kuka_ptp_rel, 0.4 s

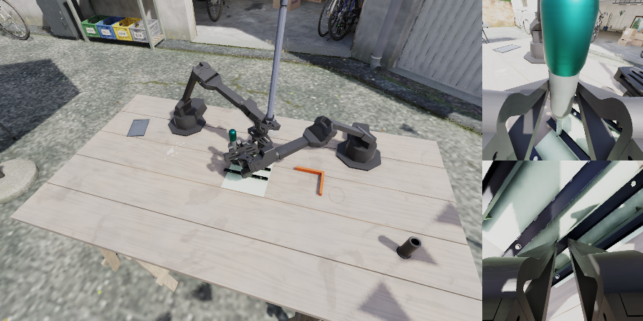R joints 74 31 82 0 67 -67, 196 -6 792, 0 0 -100, -64 -77 0, 13. L joints 50 57 42 76 86 82, 289 -105 900, -72 -64 -26, -67 74 0, 29. Camera 1066 196 1683, -64 -22 -73, -29 96 -3

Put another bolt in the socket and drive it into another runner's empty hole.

L: PTP_REL {A1 0.03, A2 -2.09, A3 3.54, A4 0.30, A5 -1.84, A6 -1.22}
L: GRIP(19.0)
